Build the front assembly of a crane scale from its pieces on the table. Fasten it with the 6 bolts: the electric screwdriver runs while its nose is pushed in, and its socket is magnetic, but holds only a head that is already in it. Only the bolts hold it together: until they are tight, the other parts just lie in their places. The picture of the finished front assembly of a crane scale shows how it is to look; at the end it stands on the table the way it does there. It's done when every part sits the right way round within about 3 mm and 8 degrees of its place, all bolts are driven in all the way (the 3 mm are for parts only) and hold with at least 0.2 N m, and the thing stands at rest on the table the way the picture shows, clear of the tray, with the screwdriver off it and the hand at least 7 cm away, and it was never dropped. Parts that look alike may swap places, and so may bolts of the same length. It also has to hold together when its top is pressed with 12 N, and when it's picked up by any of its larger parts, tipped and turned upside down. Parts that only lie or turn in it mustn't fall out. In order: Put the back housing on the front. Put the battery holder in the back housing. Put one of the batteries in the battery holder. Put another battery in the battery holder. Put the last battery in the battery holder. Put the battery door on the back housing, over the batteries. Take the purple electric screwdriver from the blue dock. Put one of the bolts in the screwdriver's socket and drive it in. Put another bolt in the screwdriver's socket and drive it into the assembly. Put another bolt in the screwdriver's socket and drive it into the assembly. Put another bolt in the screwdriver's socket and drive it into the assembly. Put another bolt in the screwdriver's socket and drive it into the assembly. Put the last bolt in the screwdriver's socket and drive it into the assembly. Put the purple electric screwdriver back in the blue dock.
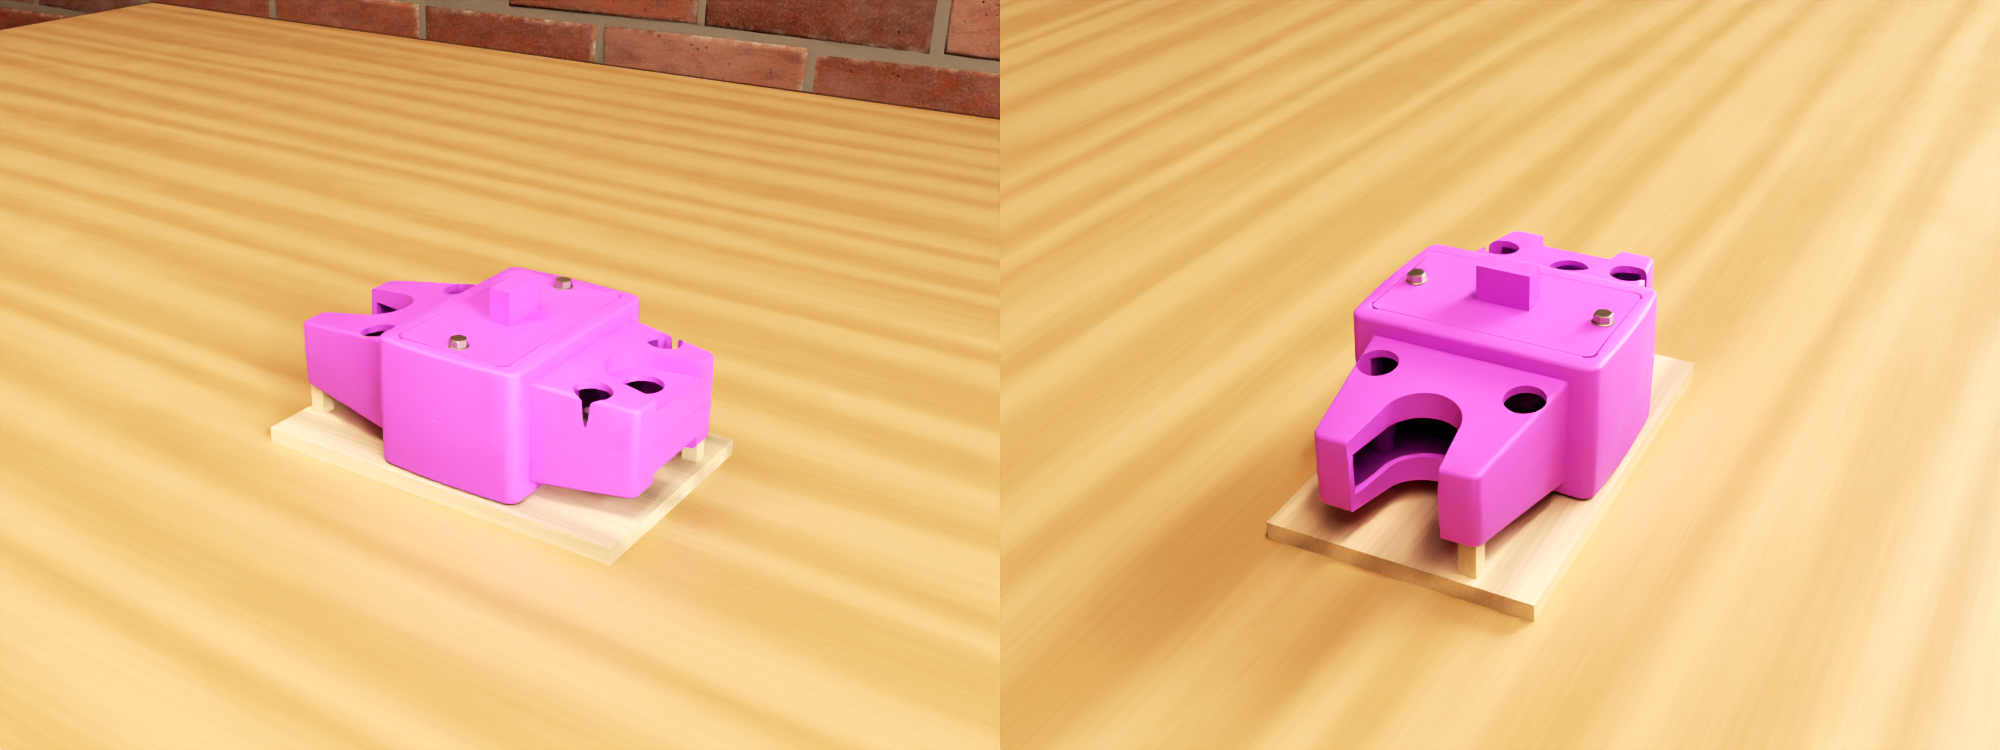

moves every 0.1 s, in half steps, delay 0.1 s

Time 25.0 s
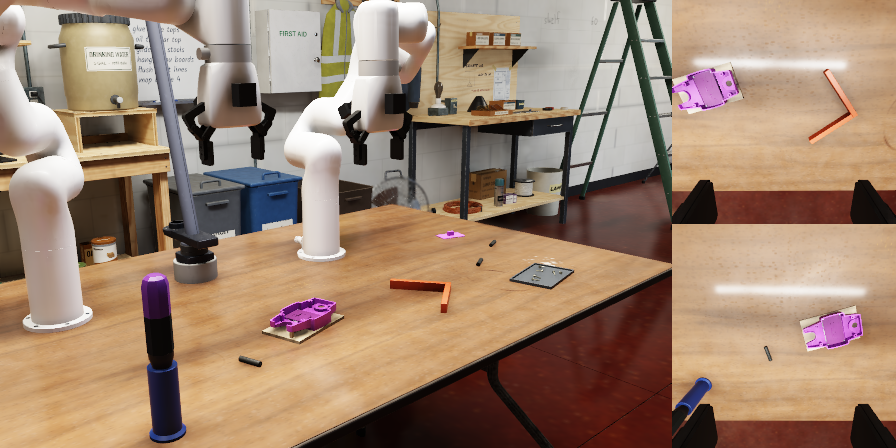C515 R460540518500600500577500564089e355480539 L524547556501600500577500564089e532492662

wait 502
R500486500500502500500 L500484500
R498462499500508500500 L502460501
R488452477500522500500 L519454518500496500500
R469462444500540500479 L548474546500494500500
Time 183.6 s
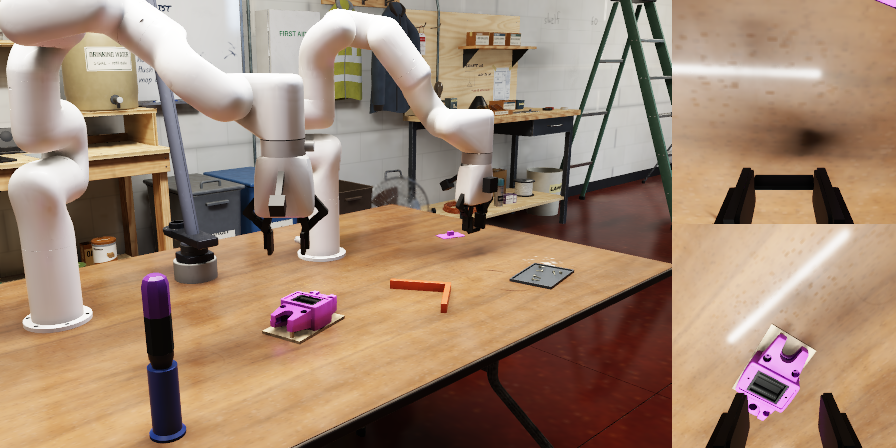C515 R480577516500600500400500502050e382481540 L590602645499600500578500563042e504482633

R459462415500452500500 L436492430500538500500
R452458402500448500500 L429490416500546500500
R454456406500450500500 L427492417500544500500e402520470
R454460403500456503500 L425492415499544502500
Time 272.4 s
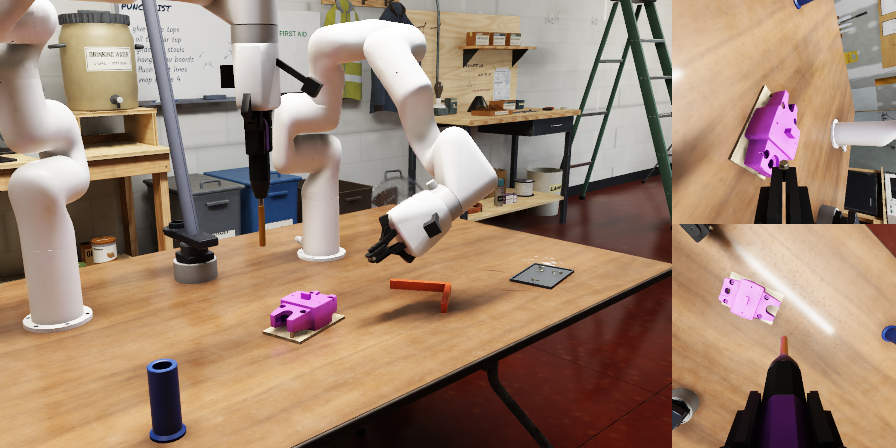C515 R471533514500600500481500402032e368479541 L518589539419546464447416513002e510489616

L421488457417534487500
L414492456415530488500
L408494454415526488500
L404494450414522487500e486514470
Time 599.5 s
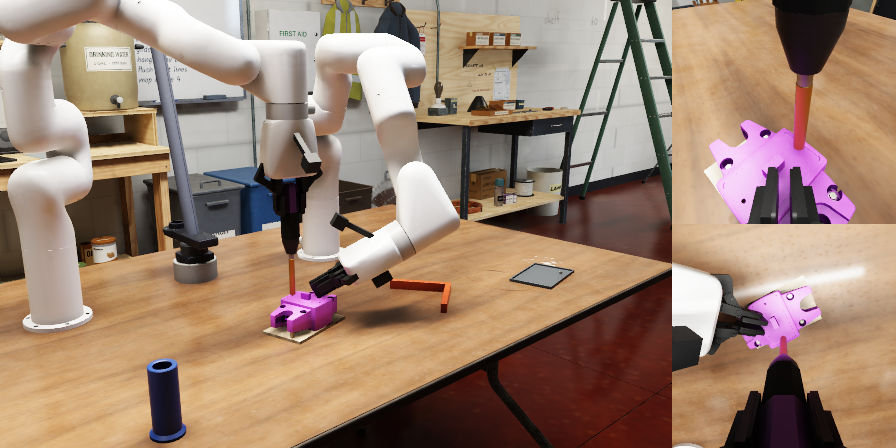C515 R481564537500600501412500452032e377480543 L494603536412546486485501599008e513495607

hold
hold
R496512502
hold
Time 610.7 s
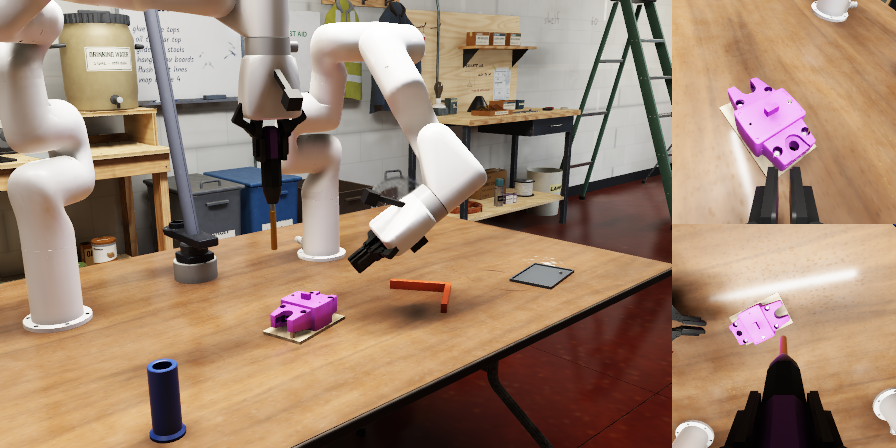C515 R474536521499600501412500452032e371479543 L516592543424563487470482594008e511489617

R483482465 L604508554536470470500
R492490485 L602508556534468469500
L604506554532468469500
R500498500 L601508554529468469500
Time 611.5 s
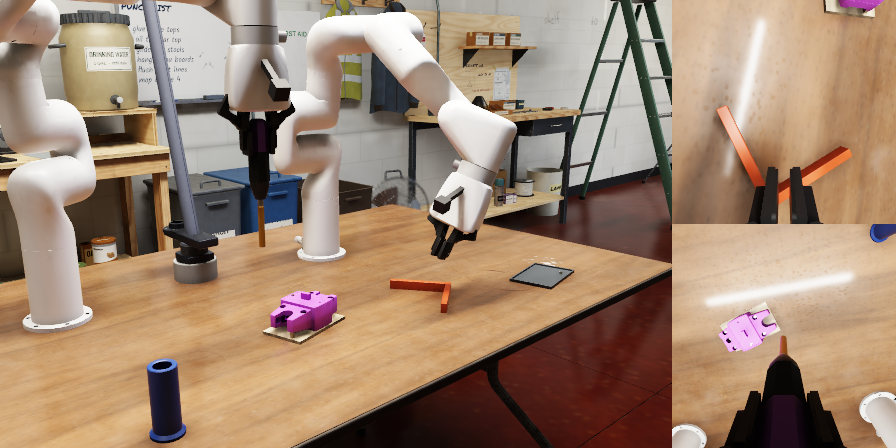C515 R471533515499600500412499452032e369479543 L558595566461592494424472558008e510484627

L602510553514472475500
L598510552512474476500
L601506551511476478500
L604508554508478481500
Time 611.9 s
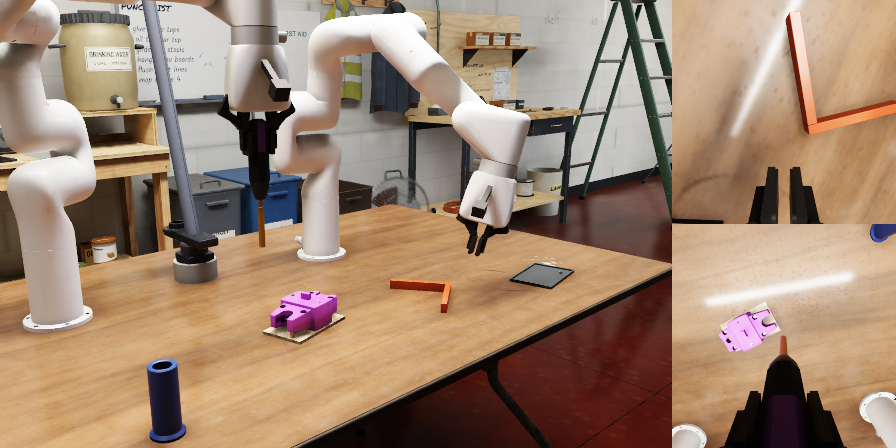C515 R471533515499600500412499452032e369479543 L579596576478598497410481539008e511485626

L604508554507480482500
L604506554506482484500
L601504551504484485500
L602508556503486487500
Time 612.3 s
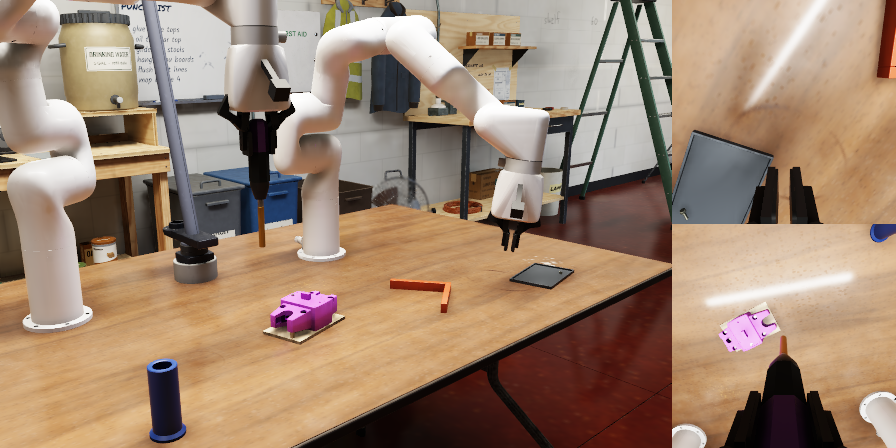C515 R471533515499600500412499452032e369479543 L600598587490599499404490526008e517488622

L601510554502488488500
L598516554501490490500
L590526548501492493500e552540479
L582540543501494493500
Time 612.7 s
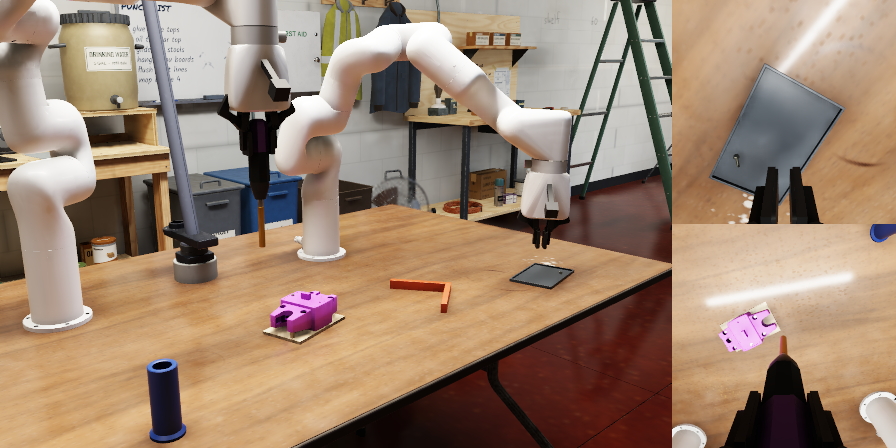C515 R471533515499600500412499452032e369479543 L621600599497600500402497517008e526494619

L565552532501496496500
L539550522501496496500
L515540504
L503522500
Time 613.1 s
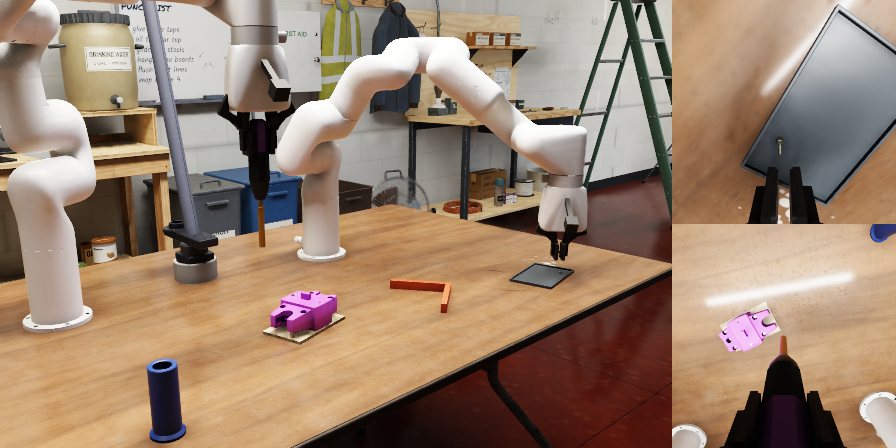C515 R471533515499600500412499452032e369479543 L632610604499600501401499514008e537503616

hold
hold
hold
hold
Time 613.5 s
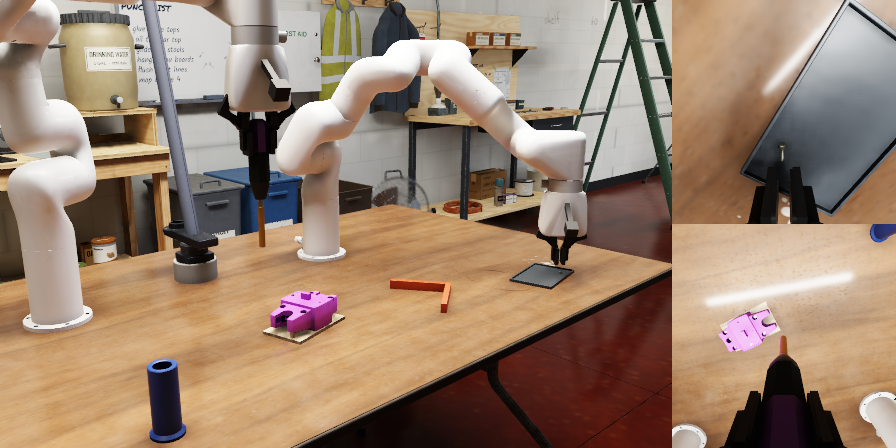C515 R471533515499600500412499452032e369479543 L632612605500600501401500514008e538504615

hold
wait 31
L500506497
L501516496
L500522497
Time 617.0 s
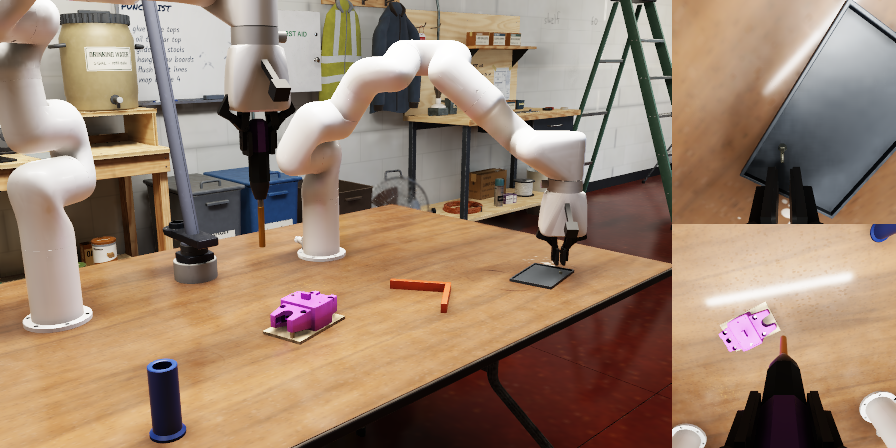C515 R471533515499600500412499452032e369479543 L632612604500600501401500514008e538504615

L500520500
L500516500
L498516499
hold
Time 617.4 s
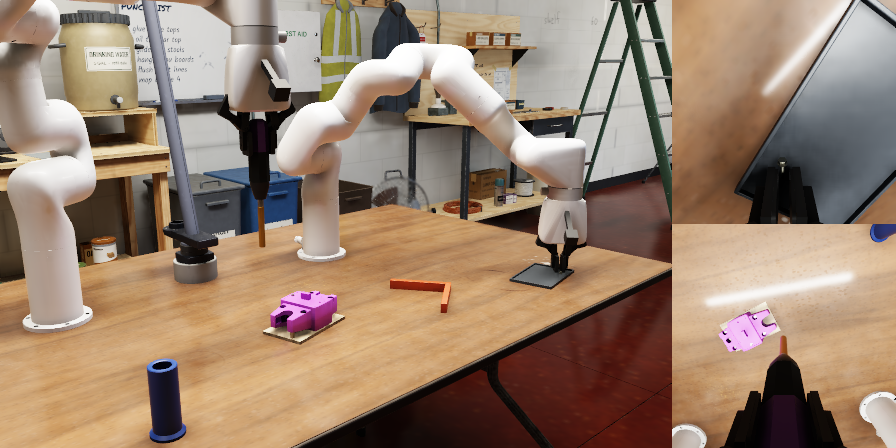C515 R471533515499600500412499452032e369479543 L632617604500600501401500514008e539506614

L500504500
L500504500500500500495
hold
hold
L500504500500500500494
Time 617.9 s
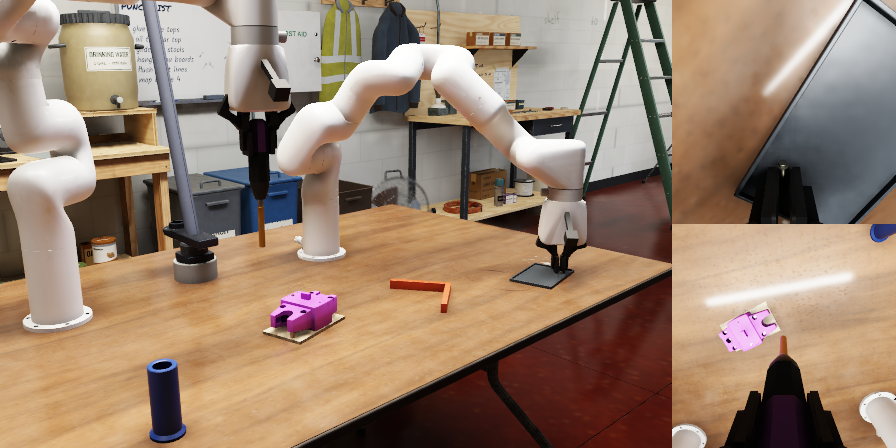C515 R471533515499600500412499452032e369479543 L632617604500600500401500514006e539506614

L497498500
hold
L500504500
hold
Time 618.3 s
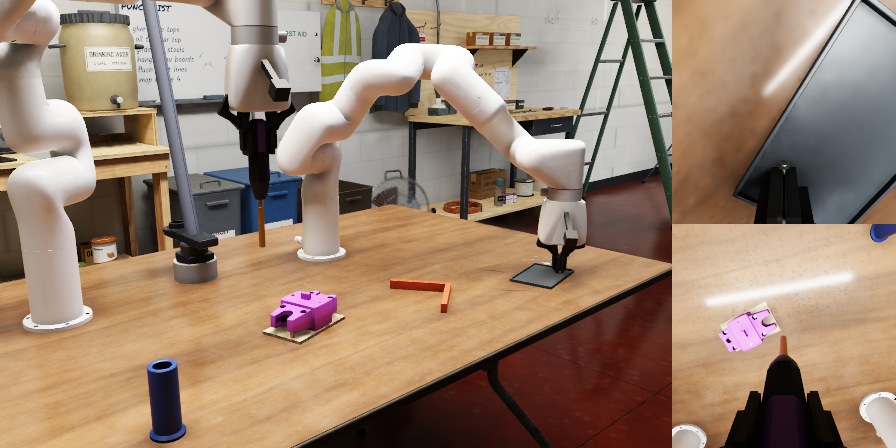C515 R471533515499600500412499452032e369479543 L632617604500600500401500514002e539506614

hold
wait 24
L499500502
R500498500500490500500 L497478500499502502500
R500496500500478500500 L490454497498504506500
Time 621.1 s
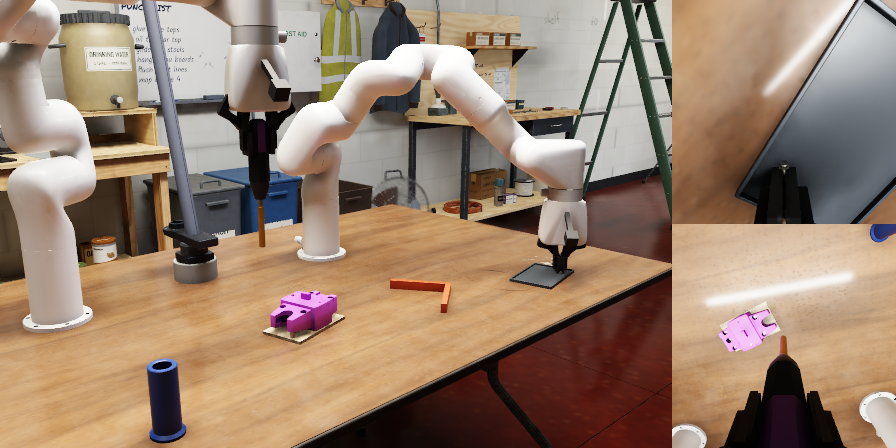C515 R471533515499600500412499452032e369479543 L632617604500600500401500514002e539506614

R500496500500470500500 L474428481495508509500
R500498500500470500500 L446428467493510515500
R499498502500470500500 L421442451490514518500e456460512
R499498502500472500500 L408458448490516521500
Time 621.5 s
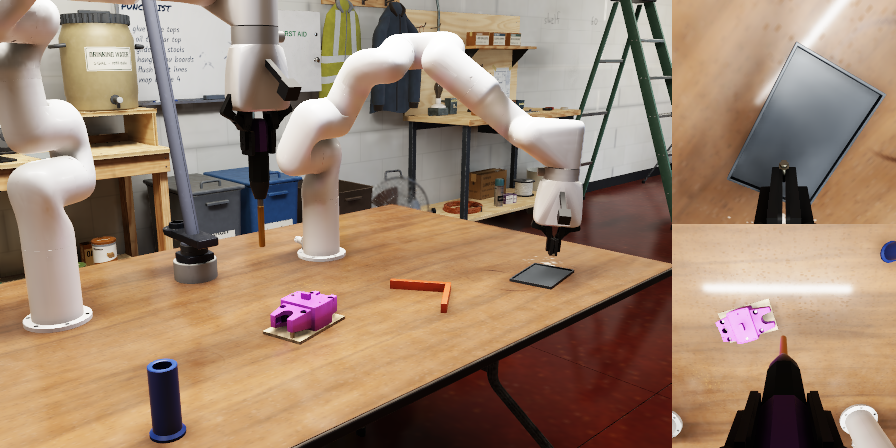C515 R471533515499600500424499435032e369479542 L625603599493600496402494520002e534500618

R500496500500472500500 L396476443489516522500
R502498501500472500500 L396480443488516524500
R502498501500482500500 L393488441485518524500
L399492440485520524500
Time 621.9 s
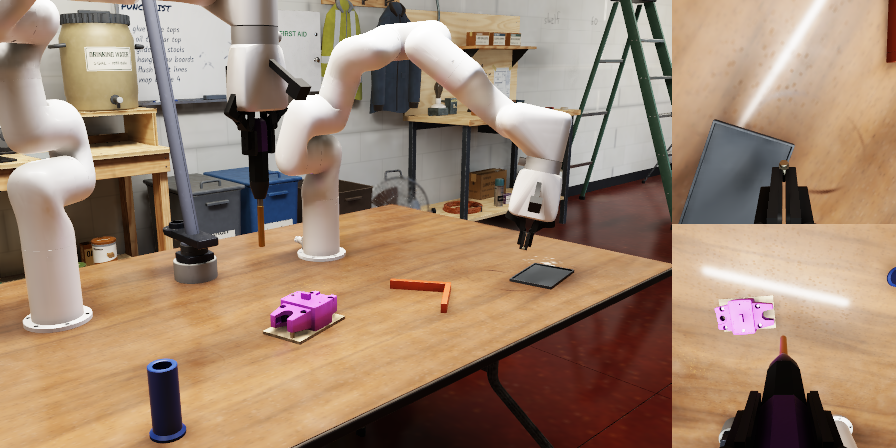C515 R471533515499600499438499421032e369479542 L604598588477597490407482532002e526493621

L399490440482520524500
L394486439479520524500
L398484444479518524500
L395482445476518525500
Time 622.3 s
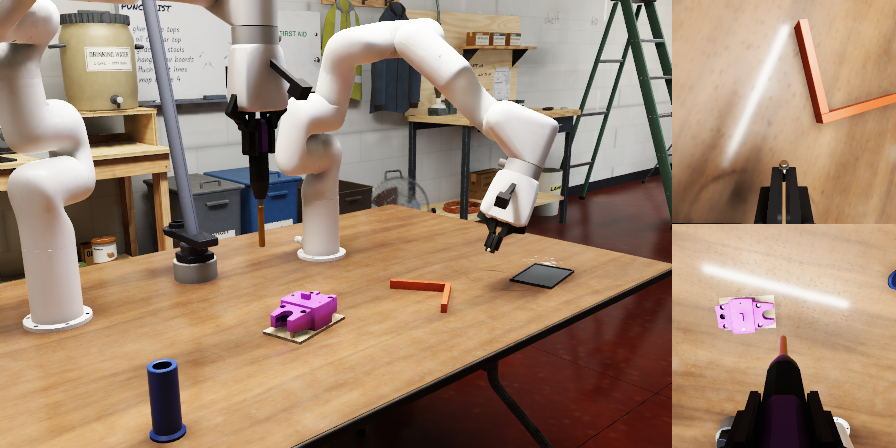C515 R471533515499600499439499421032e369479542 L583596576460590482417473548002e522490623

L393486443475518526500
L392490442474518525500
L392492442474518525500
L393490443472516524500
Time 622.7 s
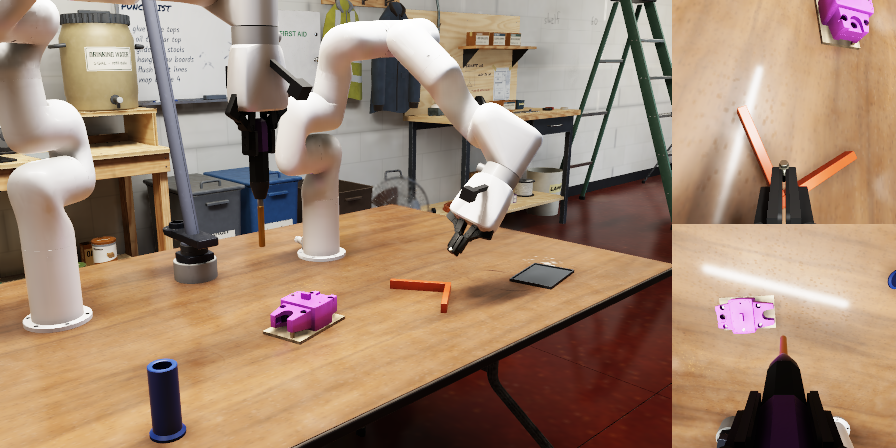C515 R471533515499600499439499421032e369479542 L561593564443578474429468563002e519488625

L399490443473516522500
L399490443472514524500
L399490440471514522500e493504481
L399490443471512522500
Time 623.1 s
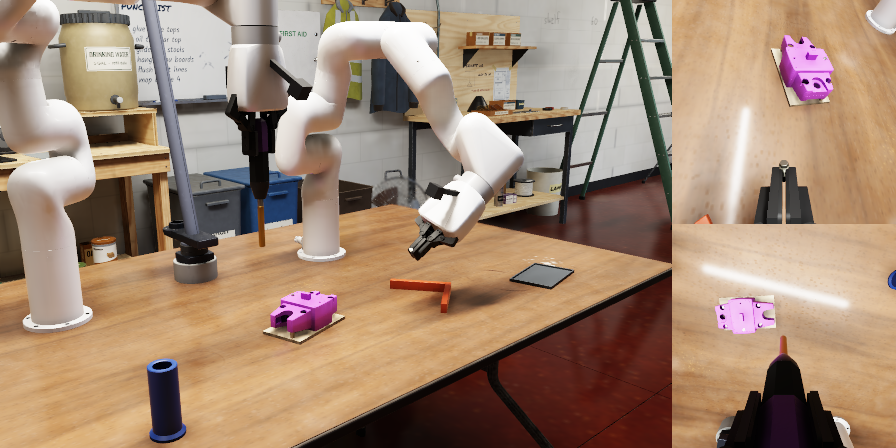C515 R471533515499600499439499421032e369479542 L540591553428562468442472576002e517487624

L400488441470510519500
L400486444470508519500
L398486444472508518500
L396488443474508518500
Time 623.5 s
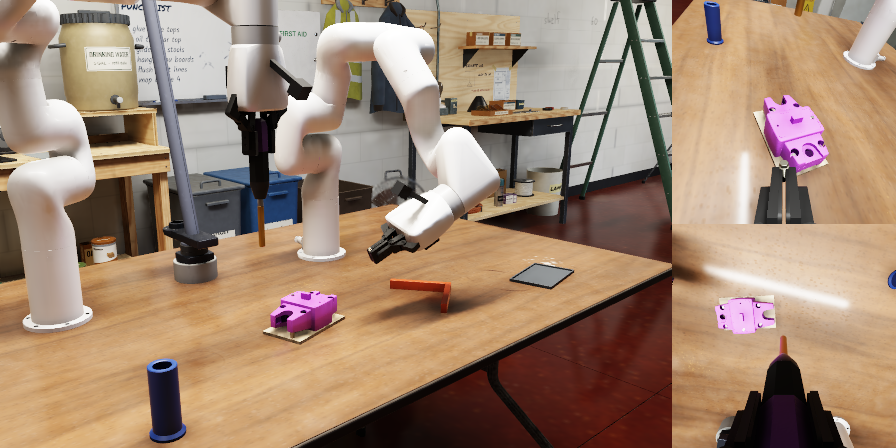C515 R471533515499600499439499421032e369479542 L519588541418544463452481585002e516488620

L395490442474506518500
L395490442474504515500
L400490444476502513500
L398488444478502513500
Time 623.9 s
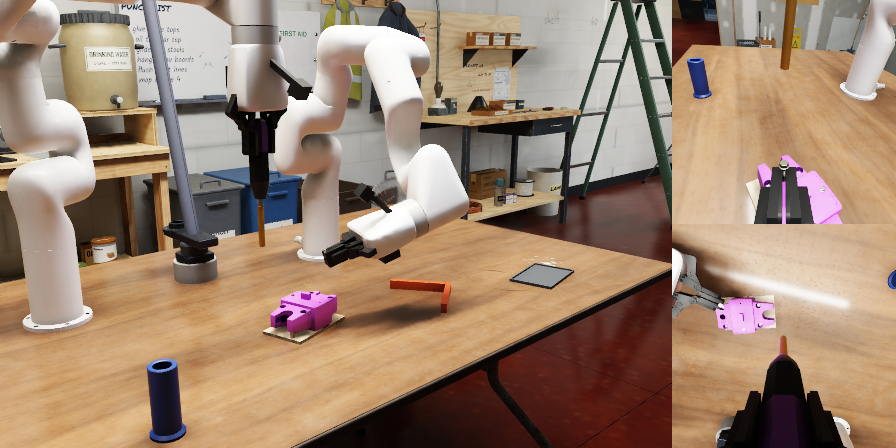C515 R471533515499600499439499421032e369479542 L497586529412527461457492590002e515490616

L405492451482502511500
L411494453484502510500
L429498466490500505500
L447500476
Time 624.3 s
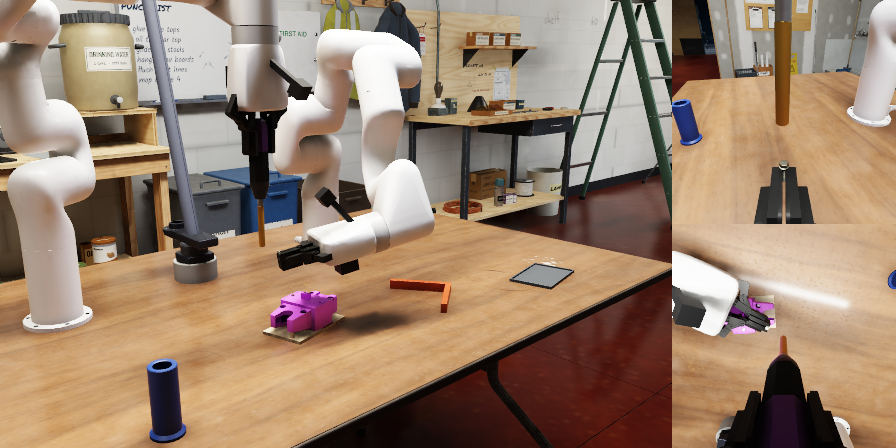C515 R471533515499600499439499421032e369479542 L478584519409515460460500592002e513493610

L473502488
hold
L501500498
hold
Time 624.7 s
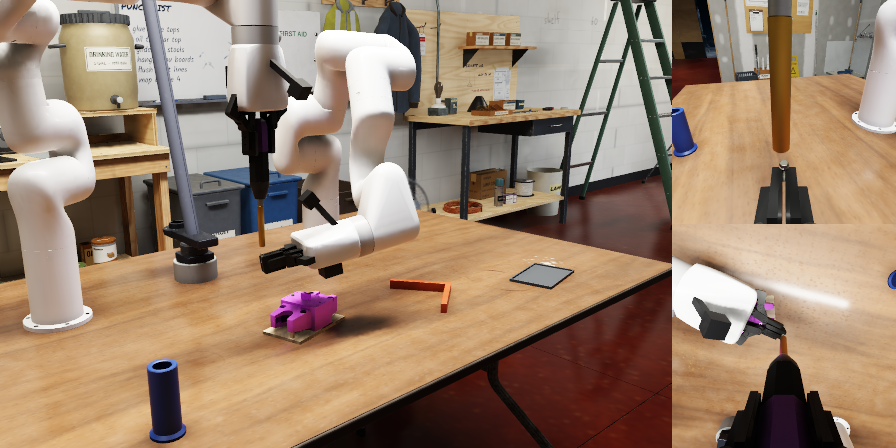C515 R471533515499600499439499421032e369479542 L473585517410515460459500591002e511494608

hold
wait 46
R500500500
R499504502
R499508502
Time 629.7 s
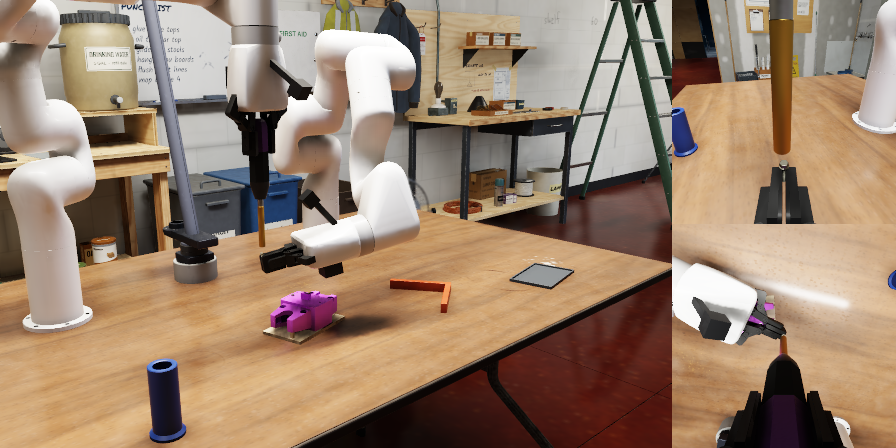C515 R471534515499600499439499421032e369479542 L473584517410515460459500591002e511494608

R499510502500502500500
R499508502
R500506500
R500502500
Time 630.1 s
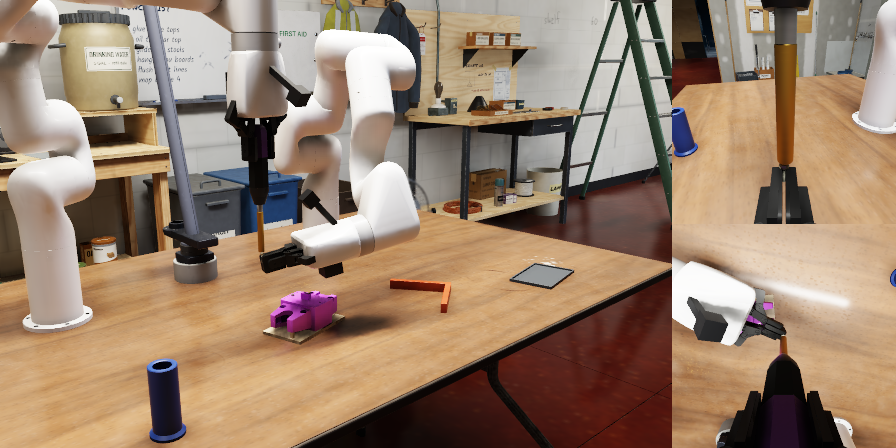C515 R470536516499600499438499422032e368479543 L473584517410515460459500591002e511494608

R500504500
R500502500500494500500
R500500500500488500500
R498500499500498500500
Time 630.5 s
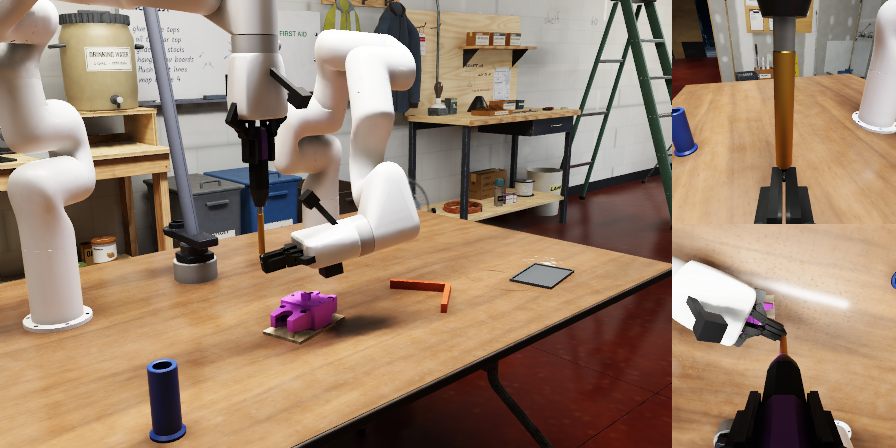C515 R471537515499600499440499420032e368479543 L473584517410515460459500591002e511494608

R498500499500518500500
hold
R500498500500500500500
R500498500500492500500
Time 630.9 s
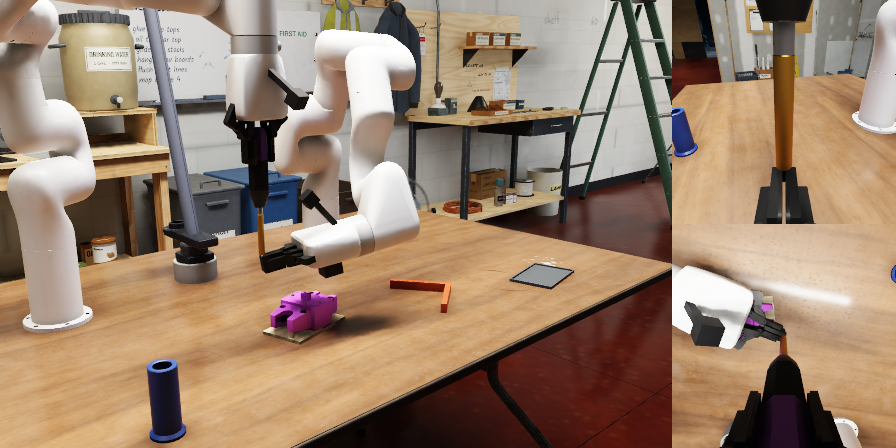C515 R470537515499600500435499424032e368479543 L473584517410515460459500591002e511494608

R500498500500494500500
hold
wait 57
L500500500500500500514
L500500500500500500503
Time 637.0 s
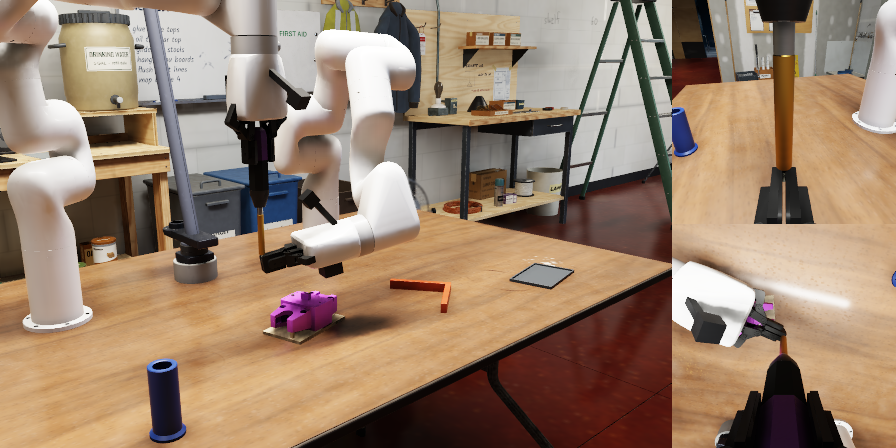C515 R470537515499600500438499421032e368479543 L473584517410515460459500591002e511494608

L507500504
L523496509
L543496523504494495500
L553500540512482486500
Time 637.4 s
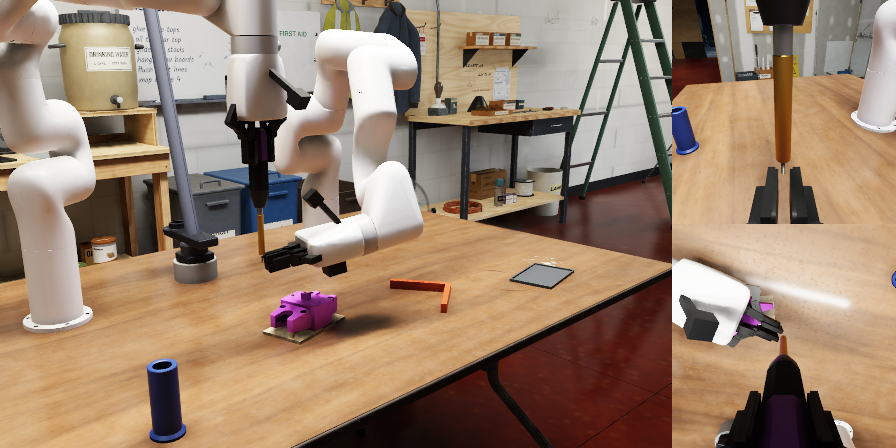C515 R470537515499600500438499421032e368479543 L476584518410515459459500591008e512493609

L545508552518470479500
L535518558521460476500
R506500502 L519526561521456478500
R522508511 L511534564518454479500
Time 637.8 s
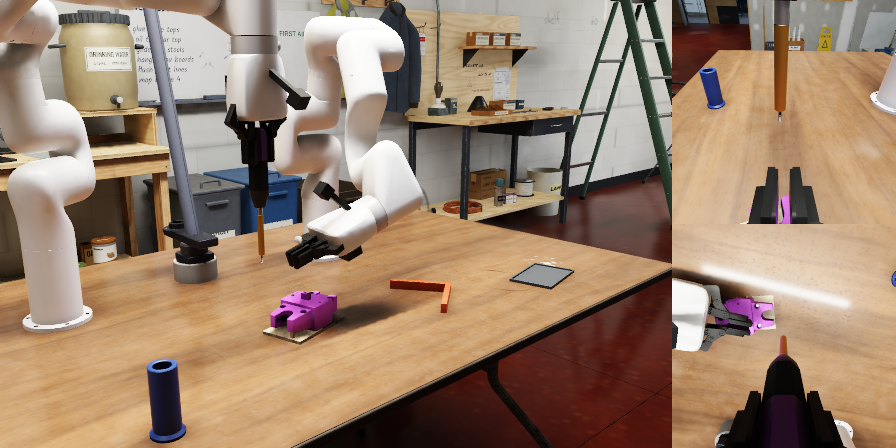C515 R470537515499600500438499422032e368479543 L484586528424533444439497579008e505485622

R542518522 L509542560514452480500
R559528532 L508556549507456485500
R570536535 L504560535505464488500
R573548538 L503556518504478493500
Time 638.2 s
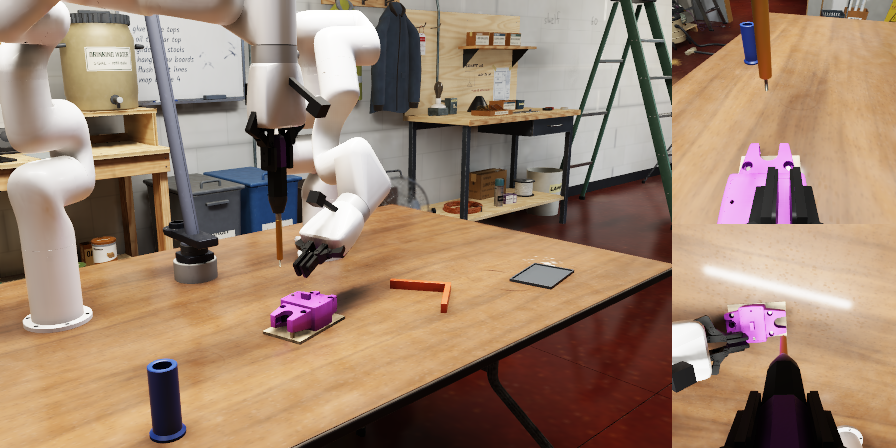C515 R480541520499600500438499422032e374480542 L487595539449545426417499556008e496480636

R567552536 L499540504
R556554529 L500528503
R542556522 L499520504
R521548512 L499518507
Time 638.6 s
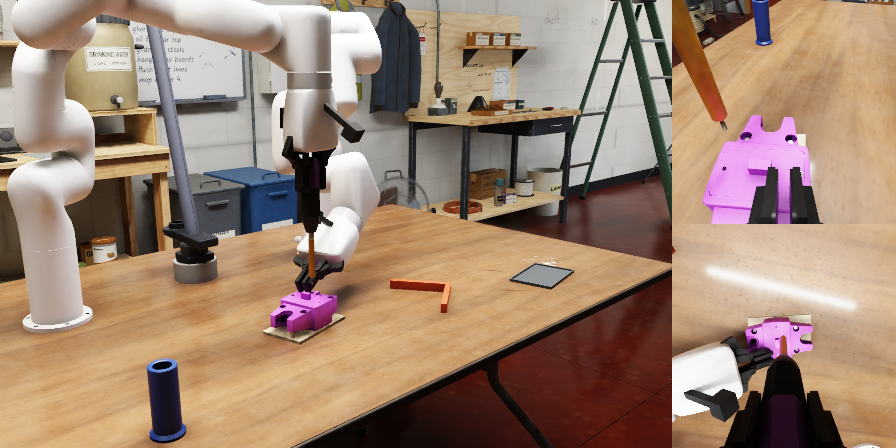C515 R493553527499600500438499421032e386482540 L487603541455547424414501551008e498481631

R507534501 L499522510
hold
R500504500 L499522510
hold
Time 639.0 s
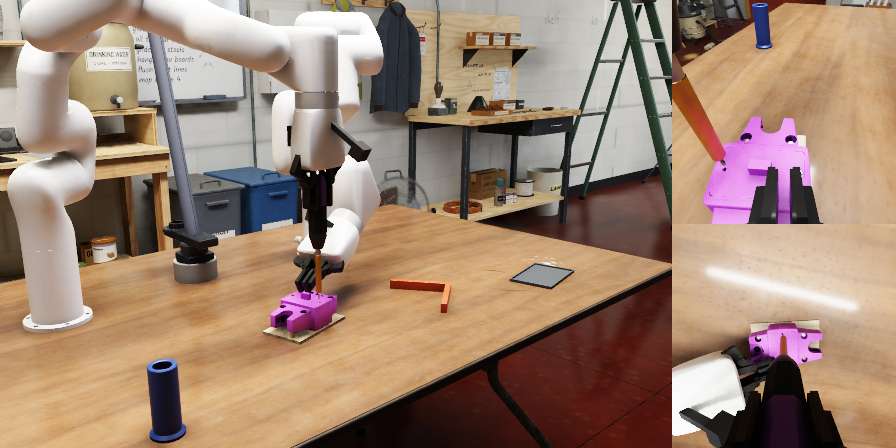C515 R494559528499600500438499421032e390483540 L487603541454545423414501552008e499482630

hold
hold
hold
hold
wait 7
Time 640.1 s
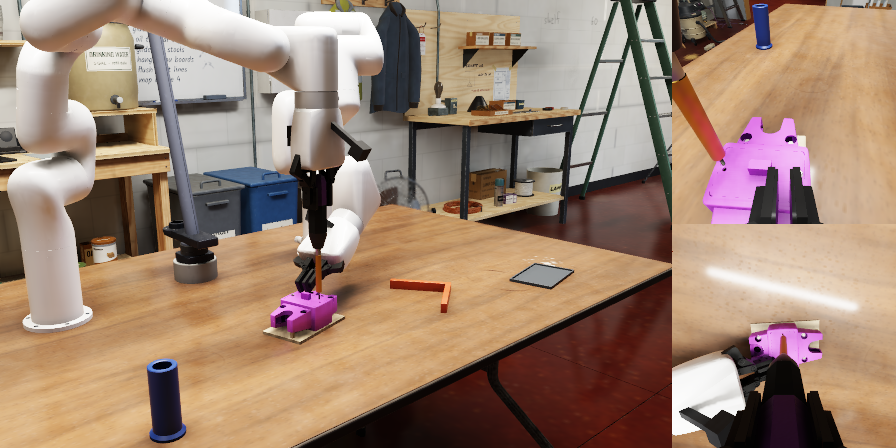C515 R494559528499600500438499421032e389483540 L487603541454545423414501552008e499482630

hold
hold
hold
hold
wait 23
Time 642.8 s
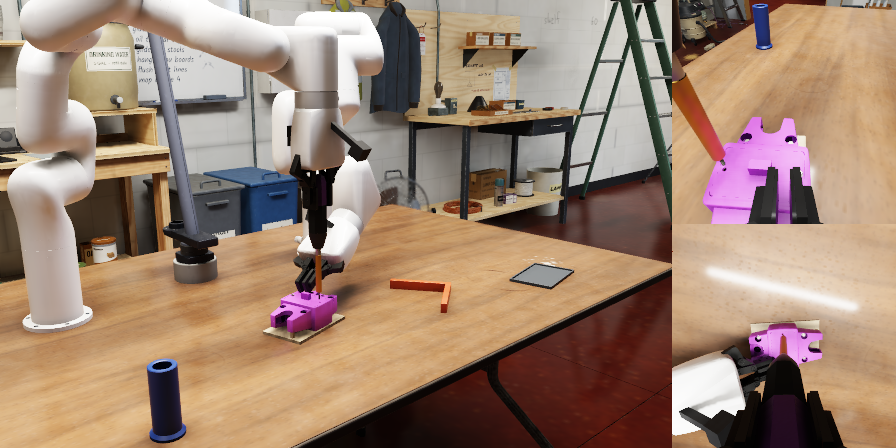C515 R494559528499600500438499421032e389483540 L487603541454545423414501552008e499482630

hold
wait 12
R502498501
R503498503499500502500
R502500501
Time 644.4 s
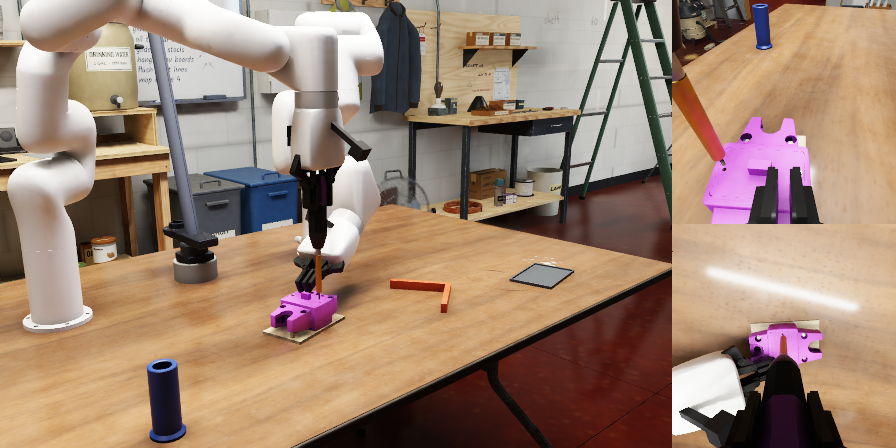C515 R494559528499600500438499421032e390483540 L487603541454545423414501552008e499482630

R502502501
R501504498
R501504498
R500506500
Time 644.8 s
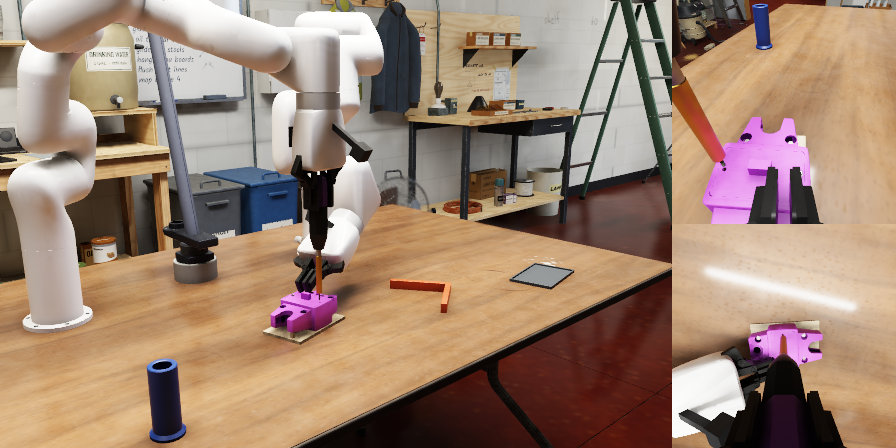C515 R495560528499600499438498421032e390484539 L487603541454545423414501552008e499482630

R500504500
R499504502
R499504502
hold
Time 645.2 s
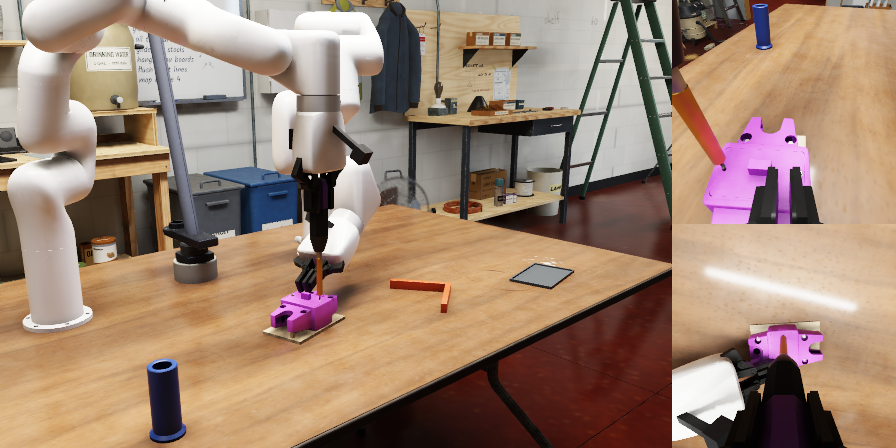C515 R495561528499600499438498421032e390484539 L487603541454545423414501552008e499482630

hold
hold
hold
hold
hold
hold
hold
hold
hold
hold
hold
hold
hold
hold
hold
hold
hold
hold
hold
R500504500
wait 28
R499500502
R499498502
R497498503
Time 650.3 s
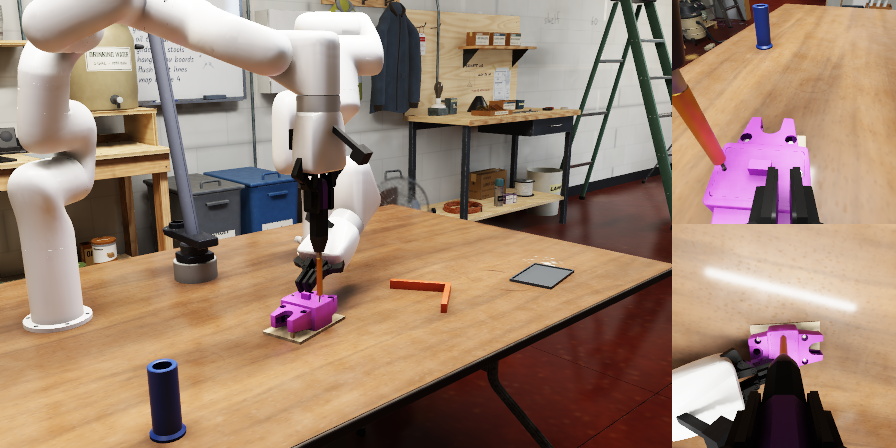C515 R495561528499600499438498421032e390484540 L487603541454545423414501552008e499482630

hold
hold
R502498501
hold
hold
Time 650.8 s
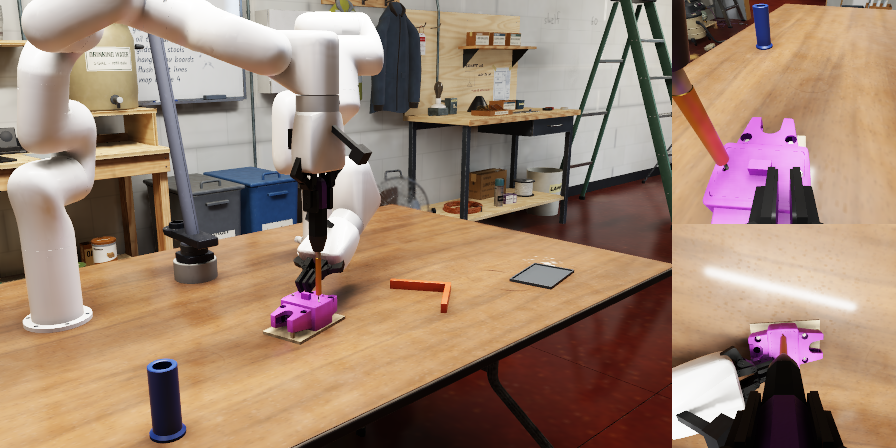C515 R494561528498600499438498421032e390483540 L487603541454545423414501552008e499482630

R501502498
hold
R500504497
hold
